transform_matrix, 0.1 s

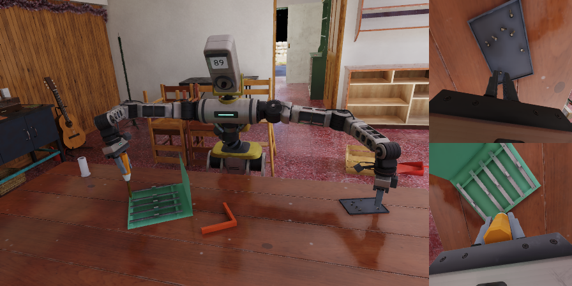R 482 -343 929, -1 26 -97, 100 6 0, 33. L 357 632 797, 0 0 -100, -95 31 0, 12. Base. Camera 1347 304 1417, -89 -27 -37, -26 96 -6
right matrix: -0.064 0.998 -0.013 0.482 0.963 0.065 0.260 -0.343 0.261 0.004 -0.965 0.929; gripper: 0.033
left matrix: -0.309 -0.951 0.001 0.357 -0.951 0.309 -0.004 0.632 0.003 -0.002 -1.000 0.797; gripper: 0.012
base: 0.000 0.000 0.000

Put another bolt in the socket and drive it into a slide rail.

right matrix: -0.063 0.998 -0.013 0.483 0.963 0.064 0.260 -0.343 0.261 0.004 -0.965 0.927; gripper: 0.023
left matrix: -0.309 -0.951 0.002 0.357 -0.951 0.309 -0.004 0.632 0.003 -0.003 -1.000 0.797
